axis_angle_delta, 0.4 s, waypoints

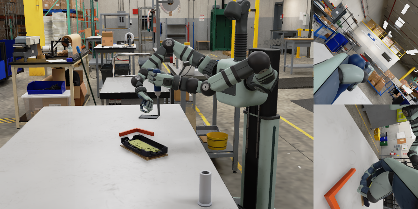R 487 -250 102, 38 26 -89, -48 88 5, 0, tips 14 32 90, 17 42 92, 6 38 52, -9 36 47. L 626 98 373, 38 -90 20, -92 -40 -4, 0, tips 31 -54 86, 17 -29 65, 5 -27 62, -7 -23 59. Base. Camera 1300 1561 589, -43 -88 -22, -90 44 -1

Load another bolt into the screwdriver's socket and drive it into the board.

right position: 3.2 3.1 2.4; rotation: 0.33 -0.80 -0.49 14.0; thumb: 0.1 1.1 -0.6; index: 0.1 -1.0 -0.7; middle: 0.0 0.0 0.0; ring: 0.0 0.0 0.0
left position: 1.7 -7.0 0.9; rotation: -0.70 -0.68 0.22 3.5; thumb: -0.2 -1.0 -0.6; index: 0.0 -0.7 -2.2; middle: 0.0 -1.0 -1.8; ring: -0.2 -1.5 -1.5
base: 0.0 0.0 0.0
